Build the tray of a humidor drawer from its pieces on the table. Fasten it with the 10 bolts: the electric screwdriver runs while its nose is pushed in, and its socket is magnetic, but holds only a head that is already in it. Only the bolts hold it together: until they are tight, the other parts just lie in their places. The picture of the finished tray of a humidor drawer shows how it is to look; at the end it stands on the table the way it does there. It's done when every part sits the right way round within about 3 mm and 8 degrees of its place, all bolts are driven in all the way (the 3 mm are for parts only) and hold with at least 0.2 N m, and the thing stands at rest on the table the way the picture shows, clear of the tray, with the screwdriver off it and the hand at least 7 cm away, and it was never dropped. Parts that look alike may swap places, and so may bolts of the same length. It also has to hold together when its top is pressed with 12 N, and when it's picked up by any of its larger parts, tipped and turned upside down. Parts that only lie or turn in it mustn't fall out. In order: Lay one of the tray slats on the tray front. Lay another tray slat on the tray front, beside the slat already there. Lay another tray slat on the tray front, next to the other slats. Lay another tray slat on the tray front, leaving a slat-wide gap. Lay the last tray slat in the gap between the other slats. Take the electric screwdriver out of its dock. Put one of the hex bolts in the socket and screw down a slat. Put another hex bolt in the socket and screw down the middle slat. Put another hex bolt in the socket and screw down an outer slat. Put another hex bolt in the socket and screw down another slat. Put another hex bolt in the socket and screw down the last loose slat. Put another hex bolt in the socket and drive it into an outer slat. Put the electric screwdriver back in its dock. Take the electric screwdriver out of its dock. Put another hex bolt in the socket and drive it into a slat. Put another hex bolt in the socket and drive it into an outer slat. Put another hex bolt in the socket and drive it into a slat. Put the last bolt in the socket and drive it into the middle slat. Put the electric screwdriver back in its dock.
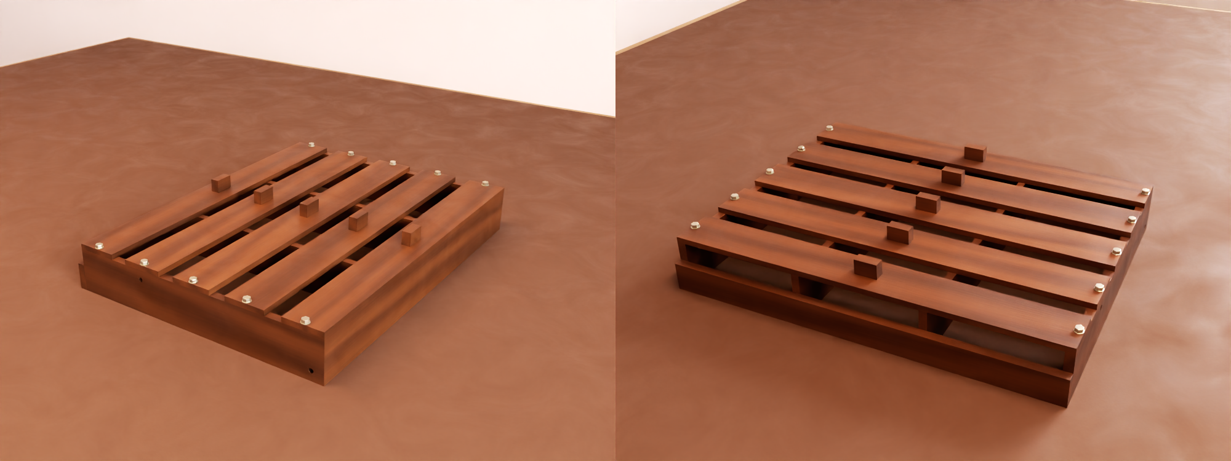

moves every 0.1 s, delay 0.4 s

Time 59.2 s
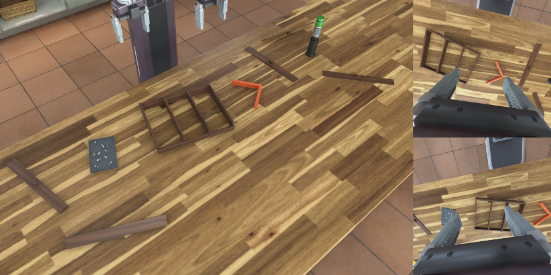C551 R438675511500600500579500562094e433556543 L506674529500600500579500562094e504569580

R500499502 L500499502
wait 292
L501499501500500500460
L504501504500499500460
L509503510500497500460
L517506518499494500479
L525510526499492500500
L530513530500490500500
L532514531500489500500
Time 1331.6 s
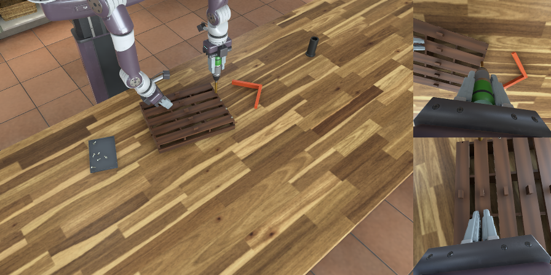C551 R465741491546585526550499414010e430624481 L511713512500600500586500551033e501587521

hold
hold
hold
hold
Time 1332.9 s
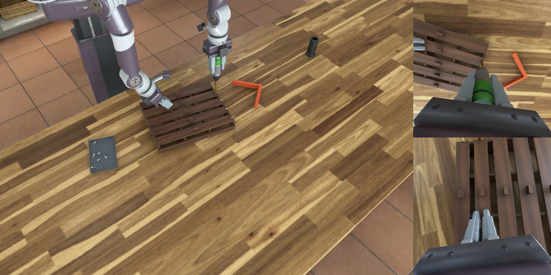C551 R465741491546585526550499414010e430624481 L511713512500600500586500551033e501587521

hold
hold
hold
hold
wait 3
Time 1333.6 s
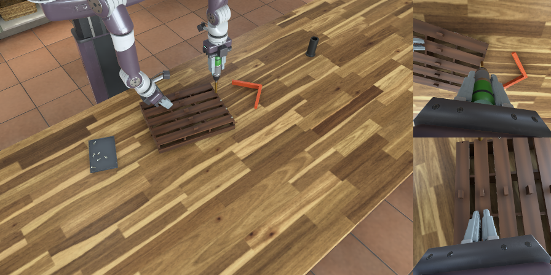C551 R465741491546585526550499414010e430624481 L511713512500600500586500551033e501587521

hold
hold
hold
hold
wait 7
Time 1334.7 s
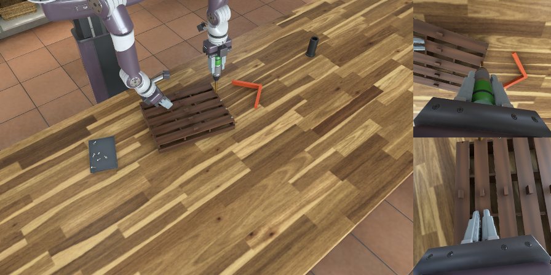C551 R465741491546585526550499414010e430624481 L511713512500600500586500551033e501587521

hold
hold
hold
hold
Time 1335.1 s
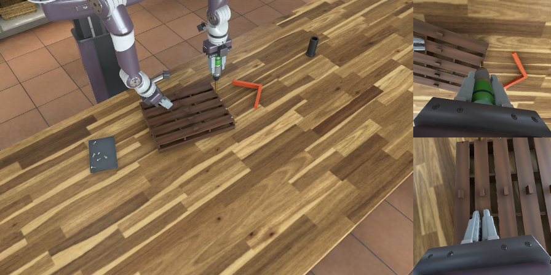C551 R465741491546585526550499414010e430624481 L511713512500600500586500551033e501587521

hold
hold
hold
hold
hold
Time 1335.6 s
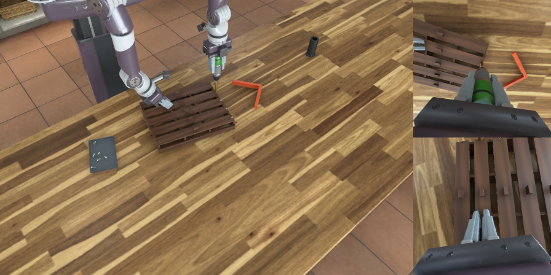C551 R465741491546585526550499414010e430624481 L511713512500600500586500551033e501587521

hold
hold
hold
hold
hold
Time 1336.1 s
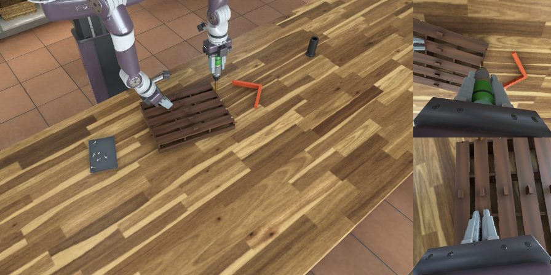C551 R465741491546585526550499414010e430624481 L511713512500600500586500551033e501587521

hold
hold
hold
hold
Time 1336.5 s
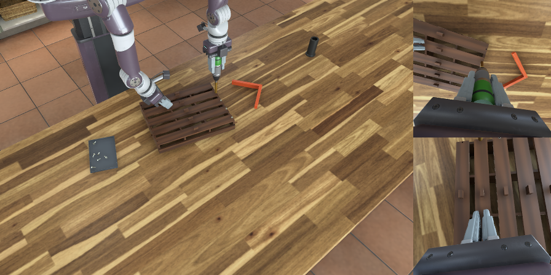C551 R465741491546585526550499414010e430624481 L511713512500600500586500551033e501587521

hold
hold
hold
hold
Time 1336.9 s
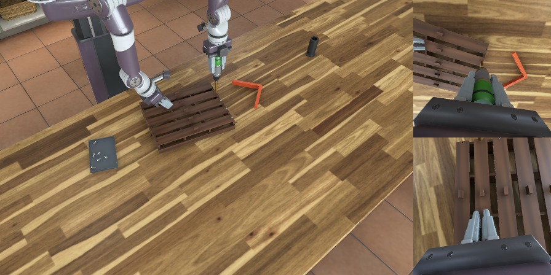C551 R465741491546585526550499414010e430624481 L511713512500600500586500551033e501587521

hold
hold
hold
hold
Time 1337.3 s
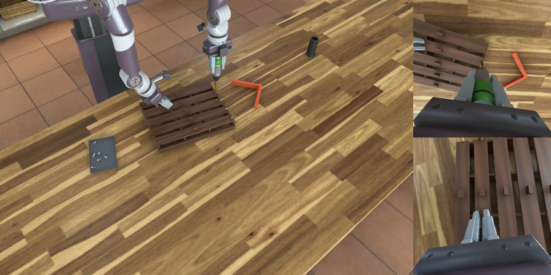C551 R465741491546585526550499414010e430624481 L511713512500600500586500551033e501587521

hold
hold
hold
hold
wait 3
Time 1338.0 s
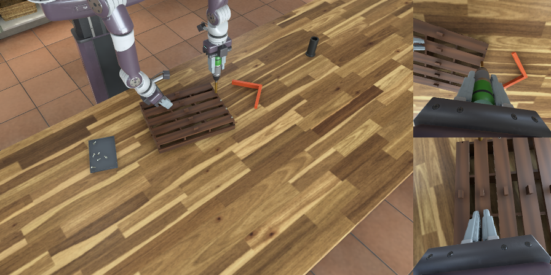C551 R465741491546585526550499414010e430624481 L511713512500600500586500551033e501587521

hold
hold
hold
hold
hold
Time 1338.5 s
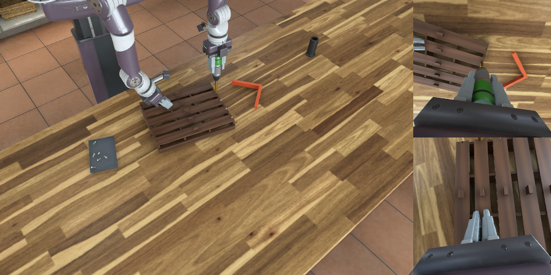C551 R465741491546585526550499414010e430624481 L511713512500600500586500551033e501587521

hold
hold
hold
hold
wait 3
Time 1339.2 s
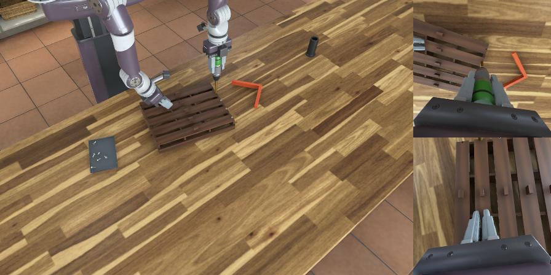C551 R465741491546585526550499414010e430624481 L511713512500600500586500551033e501587521

hold
hold
hold
hold
hold
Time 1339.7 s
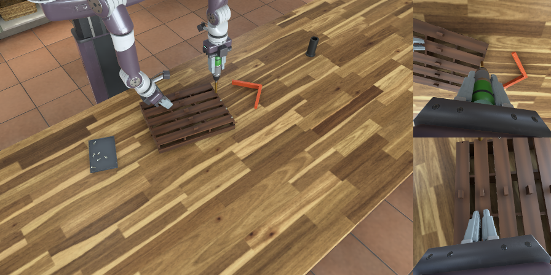C551 R465741491546585526550499414010e430624481 L511713512500600500586500551033e501587521

hold
hold
hold
hold
hold
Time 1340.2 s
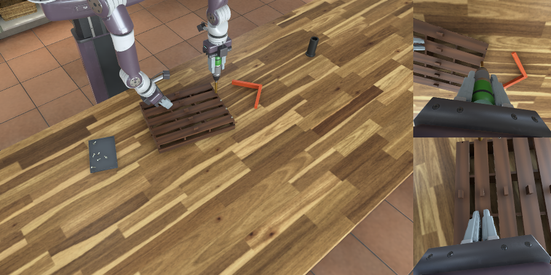C551 R465741491546585526550499414010e430624481 L511713512500600500586500551033e501587521

hold
hold
hold
hold
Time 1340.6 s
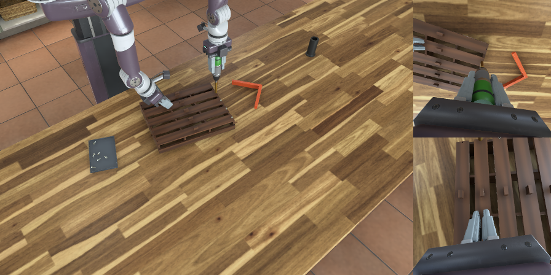C551 R465741491546585526550499414010e430624481 L511713512500600500586500551033e501587521

hold
hold
hold
hold
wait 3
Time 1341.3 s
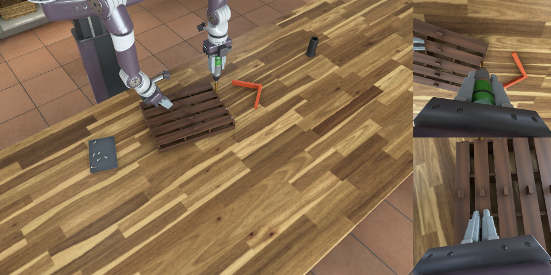C551 R465741491546585526550499414010e430624481 L511713512500600500586500551033e501587521

hold
hold
hold
hold
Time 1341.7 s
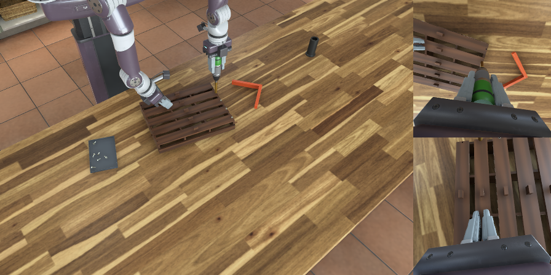C551 R465741491546585526550499414010e430624481 L511713512500600500586500551033e501587521

hold
hold
hold
hold
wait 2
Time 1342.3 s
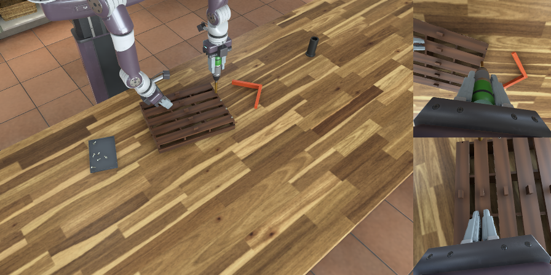C551 R465741491546585526550499414010e430624481 L511713512500600500586500551033e501587521

hold
hold
hold
hold
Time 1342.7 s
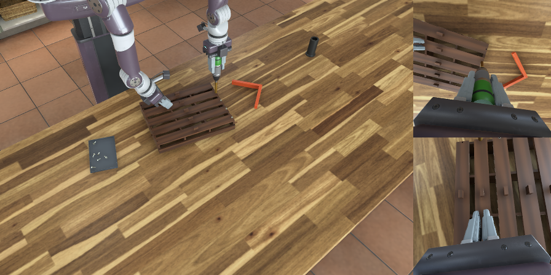C551 R465741491546585526550499414010e430624481 L511713512500600500586500551033e501587521

hold
hold
hold
hold
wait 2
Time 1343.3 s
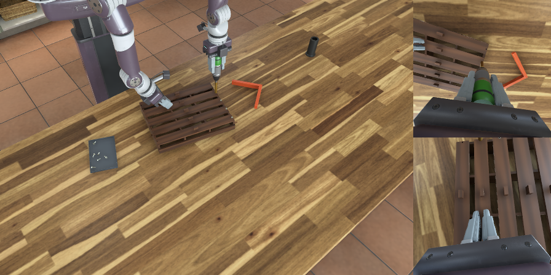C551 R465741491546585526550499414010e430624481 L511713512500600500586500551033e501587521

hold
hold
hold
hold
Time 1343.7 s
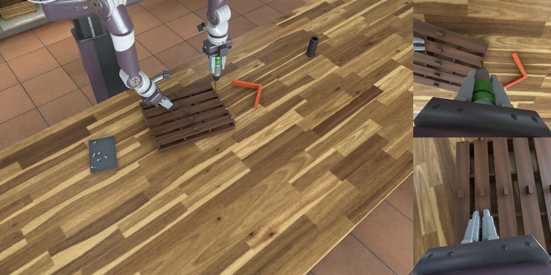C551 R465741491546585526550499414010e430624481 L511713512500600500586500551033e501587521

hold
hold
L499498500
L499496499
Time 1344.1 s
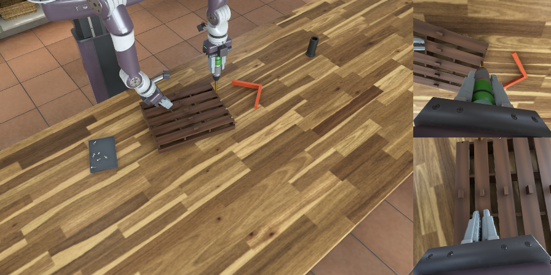C551 R465741491546585526550499414010e430624481 L511713512500600500586500551033e501587521

L499493499
L499489499
L499485500
L499481501
R499502502 L500478500
R499499502 L500478499
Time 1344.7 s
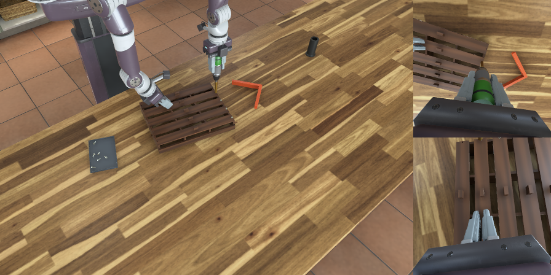C551 R465741491546585526550499414010e430624481 L511712511500600501586500550033e500586521

R499493502500499500500 L500483499
R500485500500498500500 L499490500
R497483497497494499500
R491487495494488499500 L498498501
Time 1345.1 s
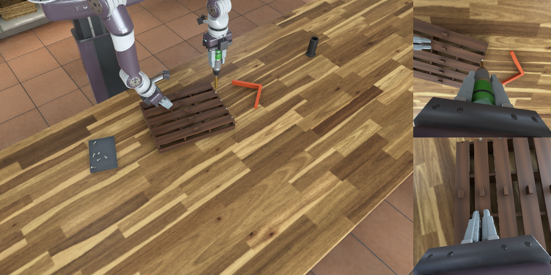C551 R465741491546585526550499414010e430624481 L511705511500600500586500551033e498580523

R486493492491482498500
R482499489489476498500
R481500488488473498500 L495498498499500501500
R481500488488472498500 L489497495498500502500
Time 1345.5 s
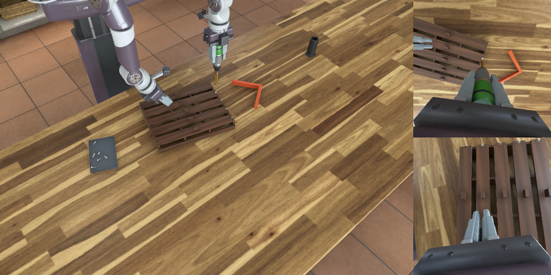C551 R464737491545585527554498416010e430619481 L511700511500600500586500551033e497576524

R481500488488471497500 L482497491496500504500
R481501488489471497500 L475498486495501506500
R481501486490471498500 L470498482494501508500
R481501485490472498500 L468496480493501509500
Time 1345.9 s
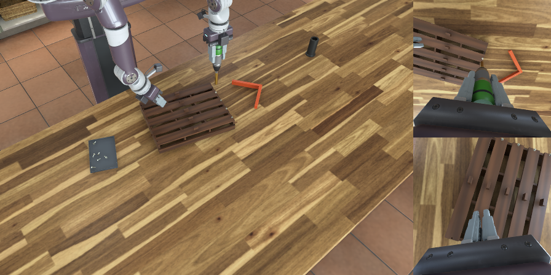C551 R458735487539588527578484439010e427616477 L511700511499600500586501551033e497576524

R480500486491471498500 L467495480492501509500
R480500488492471498500 L466496481493501509500
R481501489492471497500 L466497481493501509500
R482502489493471497500 L468498481493501509500
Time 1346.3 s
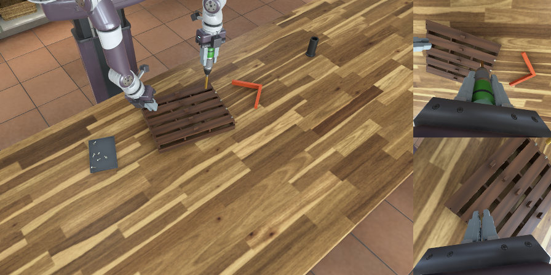C551 R450735481531591528595473482010e423615473 L501700505491599493586511550033e492576524

R482501488494470498500 L467499480492501509500
R482500489494471498500 L467500480492501509500
R481499489494470498500 L467500480493500509500
R481498488495469497500 L467500480493500509500
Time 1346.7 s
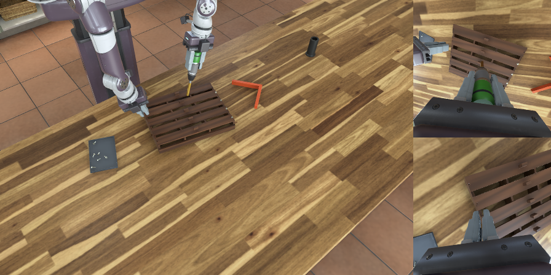C551 R443736475523593528591469527010e419614469 L488699496479596484584527547033e485578524

R480499486494467496500 L467500480492501509500
R478499484492464495500 L467501481492501509500
R476499481491459494500 L466502481492501509500
R474500479490455494500e488498491 L466502480492501508500
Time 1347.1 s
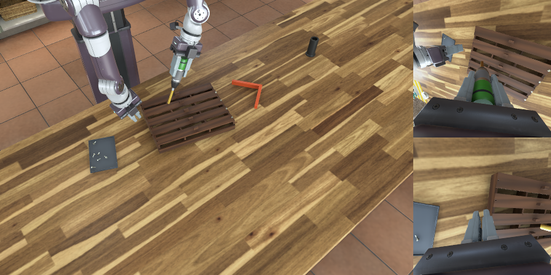C551 R435736469514595528568470567010e416614465 L474700487466591474580542542033e480583523

R474501478489453494500 L467502480493501508500
R473500478489452495500 L468501480493500509500
R473500479489452496500 L473500484494500507500
R473501480489452497500 L481500490495500505500
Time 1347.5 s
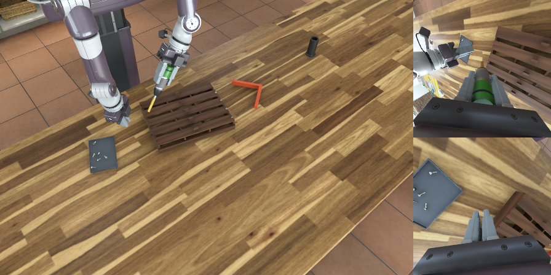C551 R426736461508597524520475595010e411613462 L460702478455582465575556536033e475589521

R474503480490453499500 L489499494
R476505482492457501500 L495499498499500502500
R481509486494466501500
R488515492496479501500
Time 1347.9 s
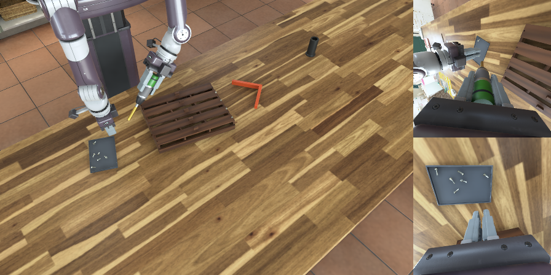C551 R415737451504599512450491586010e404612459 L447703469446573458568567530033e469596518

R494516498497490501500
R498513501
R500508502
hold
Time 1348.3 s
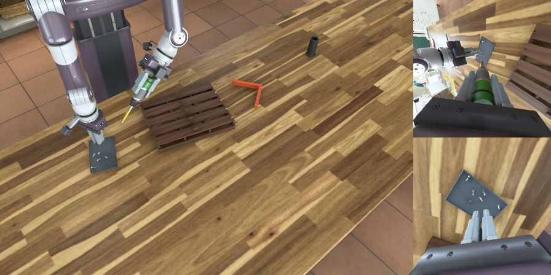C551 R405739443501600502409500541010e398614457 L444703467444571457566569528033e468598517

hold
L500498501
R500499501500500500500 L500498501499500500500
hold
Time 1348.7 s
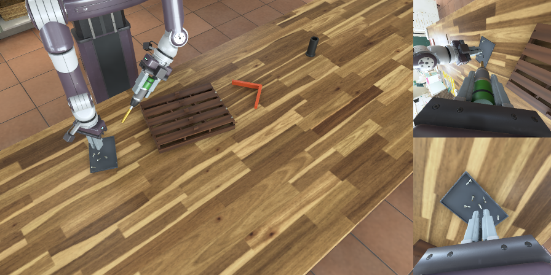C551 R403745442500600500405500532010e397620457 L444703467444571457566569528033e468598517

hold
hold
hold
hold
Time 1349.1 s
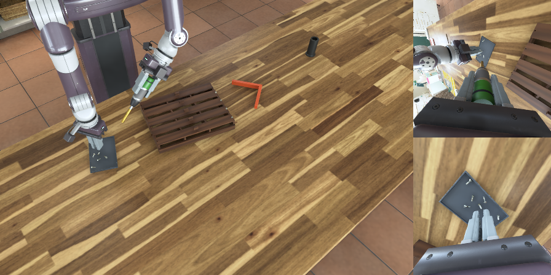C551 R403745442500600500405500532010e397620457 L444703467444571456566569528033e468598517

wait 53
R500501500
R501504500
R502508500
R502512501
R501512500
R500509501
R500505501
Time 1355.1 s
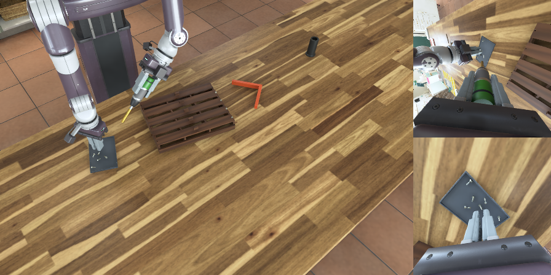C551 R404747442500600500405500533010e397621457 L444703467444571456566569528033e468598517

R501502501
hold
hold
R500499500500500499497
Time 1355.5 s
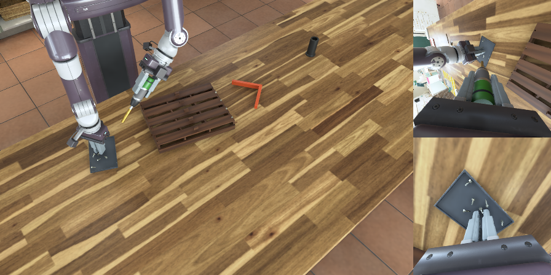C551 R404752442500600500405500533010e398626457 L444703467444571456566569528033e468598517

hold
R499500500
hold
hold
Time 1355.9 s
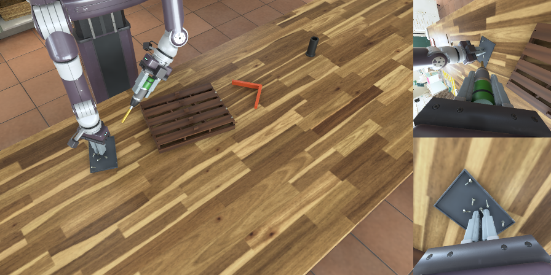C551 R404752442500600500405500533010e398627457 L444703467444571456566569528033e468598517

hold
R500499500
hold
R499500500
